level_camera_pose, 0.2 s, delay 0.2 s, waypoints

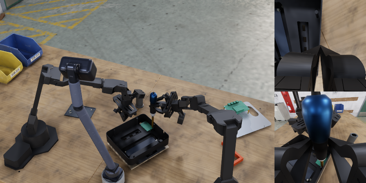R 55 1082 1237, -89 32 32, 34 -1 94, 29. L -82 1182 1244, -2 100 1, -59 -1 81, 0. Camera 1282, -1 63 78, 100 2 0
R514770559411532532534499594029 L480795561498600501441499581000

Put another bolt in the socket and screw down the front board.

R514771559411532533534498594024 L480796561499600500441499581000
